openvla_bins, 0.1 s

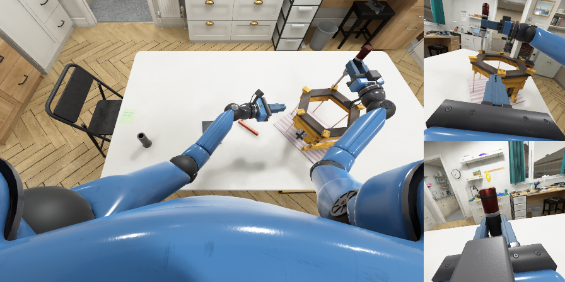R 580 -311 694, -6 -91 42, 100 -5 3, 30. L 305 -146 746, 98 -12 17, 18 88 -43, 2. Base. Head 0 64. Camera 826, 0 -44 -90

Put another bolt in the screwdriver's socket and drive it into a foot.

128 126 125 128 128 128 0 128 128 128 128 128 128 0 128 128 128 128 128
